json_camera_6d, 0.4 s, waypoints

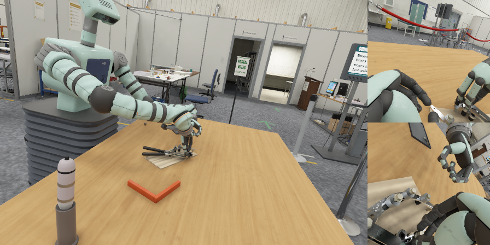R 12 126 953, -4 97 25, 43 -21 88, 4, tips 13 31 104, 20 48 105, 5 47 105. L 35 65 1059, -46 66 -60, -88 -25 39, 4, tips 14 -27 91, 15 -52 92, 5 -36 62. Base. Camera 449, 14 -94 -30
{"right": {"position": [0.012, 0.126, 0.953], "rotation": [-0.902, -0.147, 0.407, 0.430, -0.212, 0.877], "gripper": 0.004, "thumb": [0.013, 0.031, 0.104], "index": [0.020, 0.048, 0.105], "middle": [0.005, 0.047, 0.105]}, "left": {"position": [0.035, 0.065, 1.059], "rotation": [-0.106, -0.711, -0.695, -0.883, -0.254, 0.395], "gripper": 0.004, "thumb": [0.014, -0.027, 0.091], "index": [0.015, -0.052, 0.092], "middle": [0.005, -0.036, 0.062]}, "base": [0.000, 0.000, 0.000]}

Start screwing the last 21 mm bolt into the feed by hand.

{"right": {"position": [0.010, 0.126, 0.955], "rotation": [-0.404, -0.256, 0.878, 0.914, -0.065, 0.401], "gripper": 0.000, "thumb": [0.013, 0.033, 0.103], "index": [0.020, 0.047, 0.105], "middle": [0.005, 0.047, 0.105]}, "left": {"position": [0.035, 0.065, 1.059], "rotation": [-0.106, -0.711, -0.695, -0.883, -0.254, 0.394], "gripper": 0.005, "thumb": [0.014, -0.027, 0.091], "index": [0.015, -0.052, 0.092], "middle": [0.005, -0.036, 0.062]}, "base": [0.000, 0.000, 0.000]}
